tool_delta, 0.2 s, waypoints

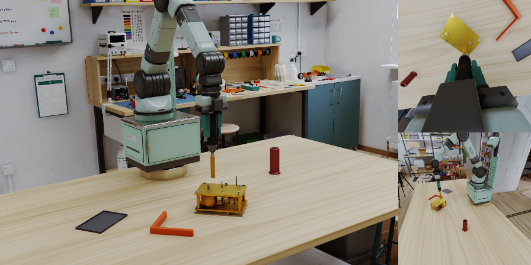R 28 364 1565, -1 100 0, -84 0 -54, 33. Camera 624, -1 23 97, 100 4 0

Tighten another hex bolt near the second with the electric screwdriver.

R541491500500501499467
